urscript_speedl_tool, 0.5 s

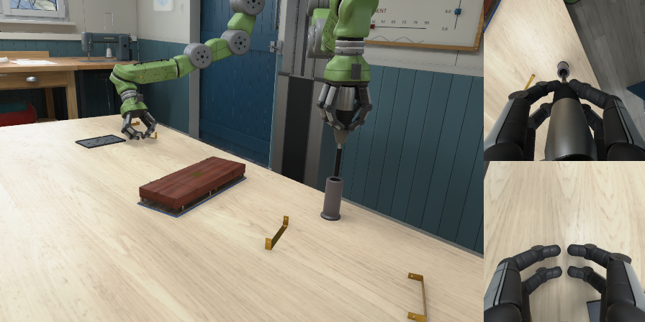R -341 398 1394, 38 81 -45, -76 0 -65, 8, tips 18 -12 130, 18 12 131, -18 12 131, -18 -12 131. L 232 194 864, 3 100 0, 98 -3 18, 10, tips 21 14 144, 18 -13 143, -18 -10 143, -18 14 144. Base. Camera 423, 1 32 95, 100 -5 0

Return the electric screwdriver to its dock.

speedl(in_tool([0.000, 0.000, 0.000, 0.00, 0.00, 0.00]), a=5) # right
rq_move(238) # right
set_thumb([0.000, 0.000, 0.000]) # right
set_index([0.000, 0.000, 0.000]) # right
set_middle([0.000, 0.000, 0.000]) # right
set_ring([0.000, 0.000, 0.000]) # right
speedl(in_tool([0.003, -0.001, 0.081, 0.00, 0.00, 0.00]), a=5) # left
rq_move(255) # left
set_thumb([0.000, 0.000, 0.000]) # left
set_index([0.000, 0.000, 0.000]) # left
set_middle([0.000, 0.000, 0.000]) # left
set_ring([0.000, 0.000, 0.000]) # left
set_base([0.000, 0.000, 0.000])
